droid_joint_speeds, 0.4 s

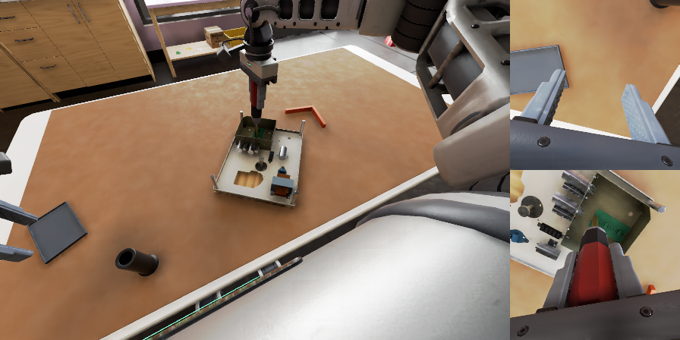R joints 101 39 -106 77 -78 83 -59, 532 -237 945, 0 2 -100, 100 9 0, 31. L joints 79 74 -77 122 -91 93 -37, 358 300 932, 0 -1 -100, -100 -9 0, 60. Torso joints 387. Base. Head -25 54. Camera 106 -31 1250, 53 -25 -81, -42 -91 0

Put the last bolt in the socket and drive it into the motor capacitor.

[-0.03, -0.01, 0.00, -0.01, -0.01, -0.02, 0.00, 1.00, 0.00, 0.00, 0.00, 0.00, 0.00, 0.00, 0.00, 0.45, 0.000, 0.000, 0.000, 0.000, 0.00, 0.00]
